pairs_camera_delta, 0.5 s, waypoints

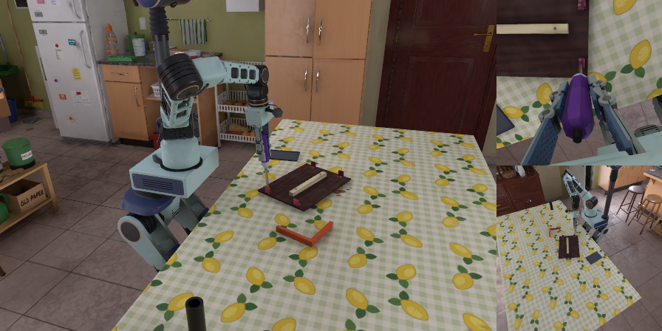R 57 -45 1371, 12 88 46, -48 46 -75, 28. Base. Camera 726, -3 -90 -43

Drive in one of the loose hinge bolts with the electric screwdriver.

position x=-1 y=+2 z=+1 rotation rx=+0.1 ry=+0.0 rz=+0.0 grip=-10 | base forward=+0 left=+0 turn_left=+0.0
